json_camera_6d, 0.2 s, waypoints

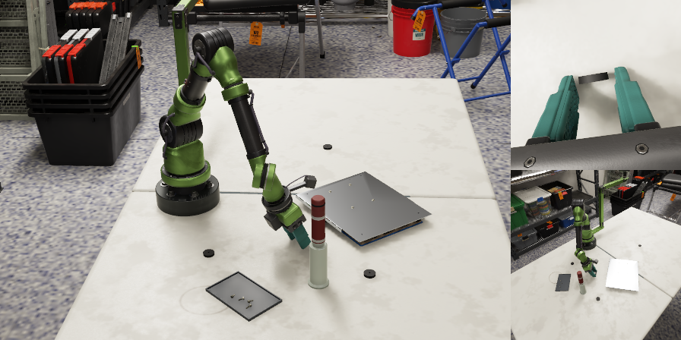R 105 163 1818, 39 69 61, 52 38 -77, 37. Camera 1019, -4 -88 -47
{"arm": {"position": [0.105, 0.163, 1.818], "rotation": [0.761, -0.616, 0.204, 0.516, 0.385, -0.765], "gripper": 0.037}}

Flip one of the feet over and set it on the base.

{"arm": {"position": [0.108, 0.161, 1.821], "rotation": [0.808, -0.513, 0.288, 0.516, 0.383, -0.766], "gripper": 0.038}}
